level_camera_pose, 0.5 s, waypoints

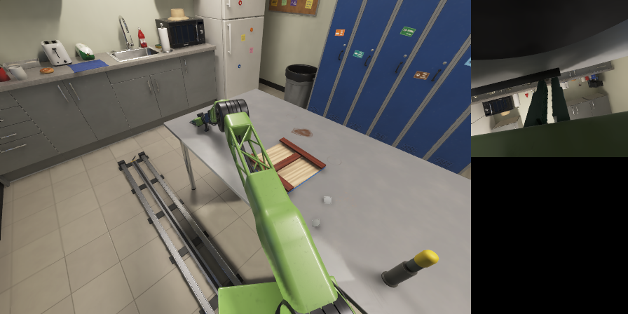R -311 734 1207, -73 45 51, -57 0 -82, 10. Base. Head -5 42. Camera 748, 0 67 74, 100 0 0
R422684552427545551443500418010 B500500500 E500500

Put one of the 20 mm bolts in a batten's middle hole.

R422685552427545551443500418010 E501500
